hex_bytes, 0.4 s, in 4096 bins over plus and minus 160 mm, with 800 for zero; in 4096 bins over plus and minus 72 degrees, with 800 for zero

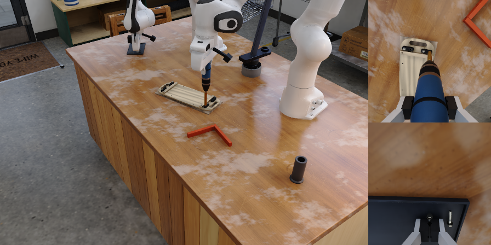R -286 902 1903, -2 100 0, 2 0 -100, 2. L 78 705 1297, 1 100 -1, -45 0 -89, 37. Camera 917, -1 60 80, 100 2 0

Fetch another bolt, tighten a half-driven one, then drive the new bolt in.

800800800800800800FFF80D7FD80A800800800FFF
